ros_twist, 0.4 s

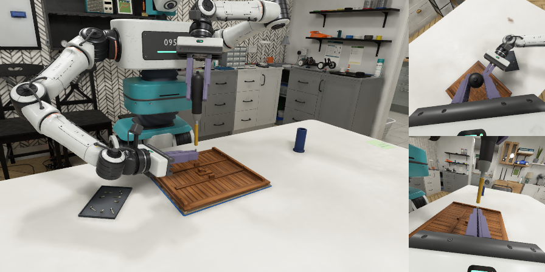R 431 -56 105, -18 97 -18, 98 18 0, 2. L 437 -51 288, 39 -27 -88, -57 -82 0, 34. Base. Camera 1107 -431 457, -80 49 -35, 51 86 3

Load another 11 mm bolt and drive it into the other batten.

right_twist: {linear: {x: -0.002, y: 0.000, z: 0.029}, angular: {x: 0.00, y: 0.00, z: 0.16}}
right_gripper: {position: 0.000}
left_twist: {linear: {x: 0.000, y: 0.000, z: 0.000}, angular: {x: 0.00, y: 0.00, z: 0.00}}
left_gripper: {position: 0.000}
cmd_vel: {linear: {x: 0.000, y: 0.000}, angular: {z: 0.000}}
